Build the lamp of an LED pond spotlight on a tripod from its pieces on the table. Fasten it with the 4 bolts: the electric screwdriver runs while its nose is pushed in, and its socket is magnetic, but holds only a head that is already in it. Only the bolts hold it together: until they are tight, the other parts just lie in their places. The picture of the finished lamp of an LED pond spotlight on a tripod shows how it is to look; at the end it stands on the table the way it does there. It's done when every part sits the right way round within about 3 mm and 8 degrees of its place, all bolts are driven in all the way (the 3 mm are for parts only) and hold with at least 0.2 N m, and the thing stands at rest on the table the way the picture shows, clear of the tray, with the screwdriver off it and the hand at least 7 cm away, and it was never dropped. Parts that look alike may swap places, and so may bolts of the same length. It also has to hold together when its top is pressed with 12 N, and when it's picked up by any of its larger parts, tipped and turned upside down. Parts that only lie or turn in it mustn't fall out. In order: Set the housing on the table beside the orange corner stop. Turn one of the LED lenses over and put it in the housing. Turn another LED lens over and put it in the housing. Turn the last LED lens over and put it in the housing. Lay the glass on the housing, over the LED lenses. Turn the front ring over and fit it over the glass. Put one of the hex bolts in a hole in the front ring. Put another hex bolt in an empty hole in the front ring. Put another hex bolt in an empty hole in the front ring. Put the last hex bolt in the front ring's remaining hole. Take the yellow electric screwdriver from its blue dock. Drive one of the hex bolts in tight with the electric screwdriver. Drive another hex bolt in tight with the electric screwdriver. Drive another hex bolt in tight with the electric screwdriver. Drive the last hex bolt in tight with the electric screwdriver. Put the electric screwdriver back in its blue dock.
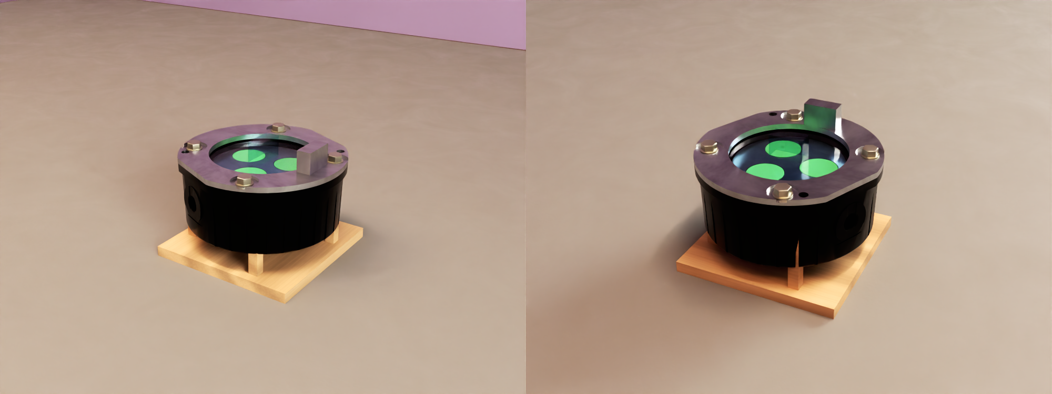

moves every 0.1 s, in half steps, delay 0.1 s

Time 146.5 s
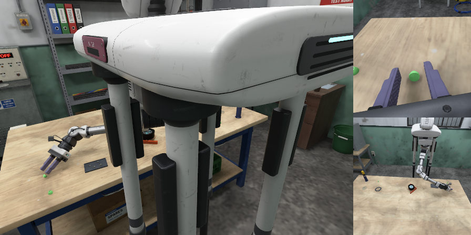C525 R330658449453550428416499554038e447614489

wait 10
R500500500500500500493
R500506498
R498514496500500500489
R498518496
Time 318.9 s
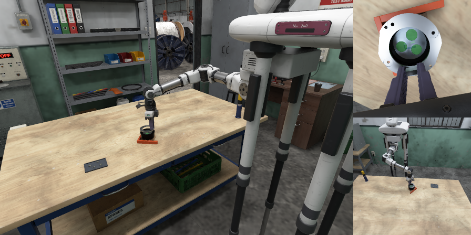C525 R456645534500600500512500599018e542564553

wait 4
R500502500
R500508500
R500514500
R498518498
R498514498
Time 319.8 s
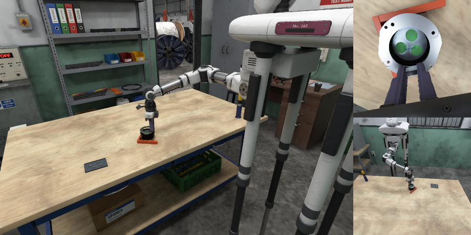C525 R456648534500600500512500599018e542565553

R500508500502502500500
R500504500
R500502500500500500500
hold
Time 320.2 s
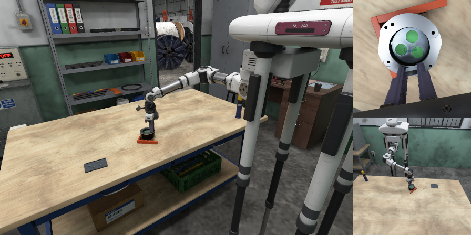C525 R456650533500600500513500599018e541566553

hold
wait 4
R500502500
R500504500
R500504500
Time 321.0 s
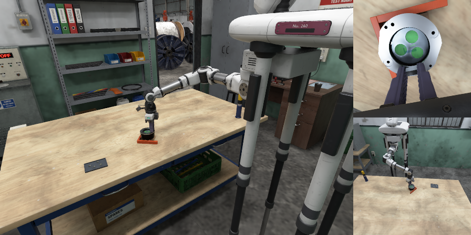C525 R456650533500600500513500599018e541566553

R500504500
R500504500
R500504500
hold
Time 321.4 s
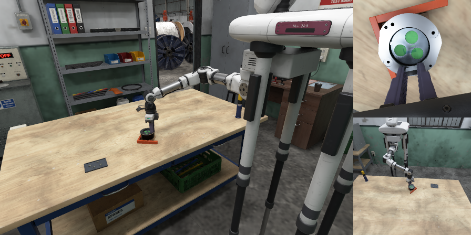C525 R456651534500600500513500599018e541567553

R500504498
R500506498
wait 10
R500502500500500500514
R500502500500500500509
hold
hold
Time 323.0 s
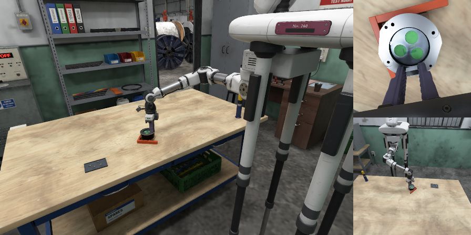C525 R456651534500600500513500599028e541567553

hold
hold
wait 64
R500484500
R500460498
